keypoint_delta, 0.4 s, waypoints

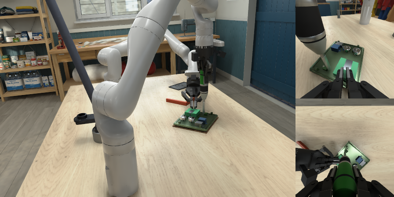R 234 307 1058, 1 100 1, 16 1 -99, 37. L 194 448 1103, -16 54 -83, -98 0 19, 6. Camera 1265, -2 34 94, 100 7 0

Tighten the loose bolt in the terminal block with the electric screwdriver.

R515485491501500491498500509 L499503500497502502506502500
